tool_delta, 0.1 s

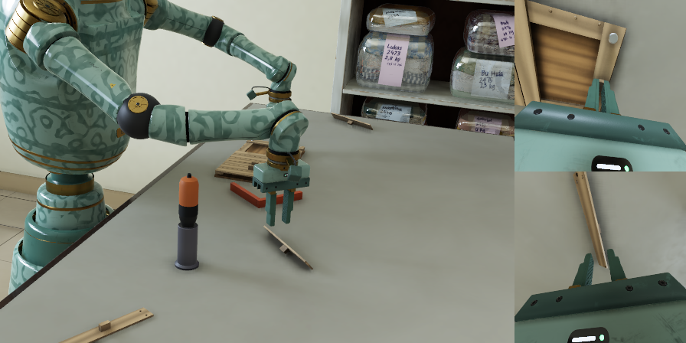R 79 581 1307, 0 100 0, -89 0 -46, 27. L 94 610 1954, 0 100 0, 28 0 96, 7. Base. Camera 643, 2 34 94, 100 -6 0

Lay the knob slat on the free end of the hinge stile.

R500500505500500501500 L500500500500500500515 B500500500
